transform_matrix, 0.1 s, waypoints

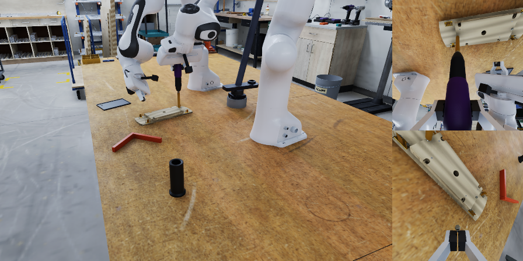R 462 -84 71, -12 64 -76, 52 69 50, 2. L 305 -12 219, 4 -48 -88, 100 9 0, 34. Camera 692 1173 509, -33 -84 -44, -93 37 0
right matrix: -0.848 0.517 -0.118 0.462 0.334 0.694 0.638 -0.084 0.412 0.502 -0.761 0.071; gripper: 0.002
left matrix: -0.076 0.996 0.042 0.305 0.874 0.087 -0.479 -0.012 -0.480 0.001 -0.877 0.219; gripper: 0.034

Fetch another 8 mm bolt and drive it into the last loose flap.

right matrix: -0.654 0.744 -0.135 0.438 0.467 0.538 0.701 -0.063 0.594 0.396 -0.700 0.071; gripper: 0.000
left matrix: -0.076 0.996 0.043 0.304 0.875 0.087 -0.476 -0.012 -0.478 0.002 -0.879 0.216; gripper: 0.000
